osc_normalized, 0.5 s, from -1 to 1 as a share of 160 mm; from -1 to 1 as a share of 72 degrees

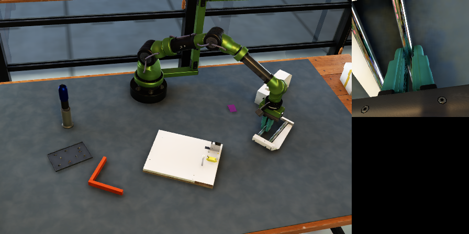R 329 447 23, -1 0 -100, -77 -64 0, 12. Camera 1477 -307 1243, -70 21 -68, 23 97 7

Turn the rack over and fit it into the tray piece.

[-0.130, -0.086, 0.296, 0.010, 0.230, -0.136, 1.00]
